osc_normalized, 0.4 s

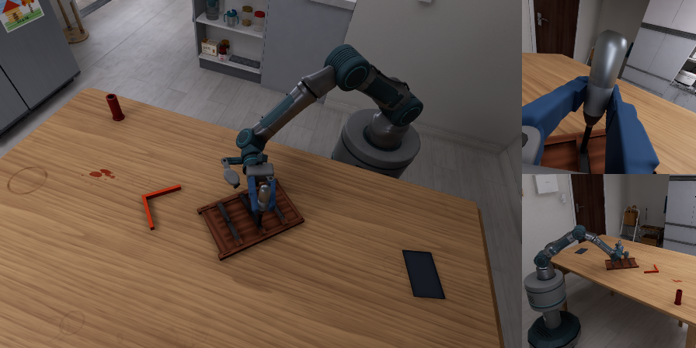R 671 -387 156, 91 41 -6, 41 -91 0, 29. Base. Camera 1109 -304 887, -60 -12 -79, -31 95 9

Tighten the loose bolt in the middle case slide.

[0.000, -0.005, 0.018, 0.000, 0.000, 0.000, 0.99, 0.000, 0.000, 0.000]
